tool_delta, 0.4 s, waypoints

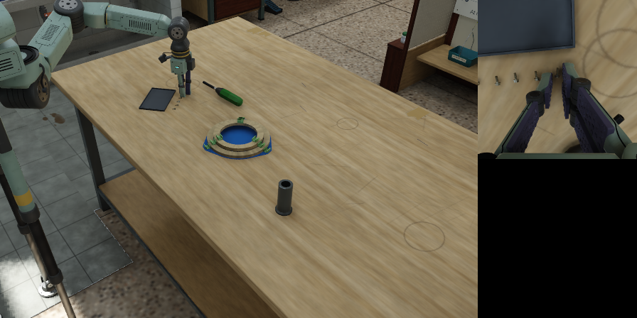R -206 909 1554, 0 100 0, 28 0 96, 12. Base. Camera 927, 0 62 78, 100 0 0

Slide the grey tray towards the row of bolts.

R531484458500500543500
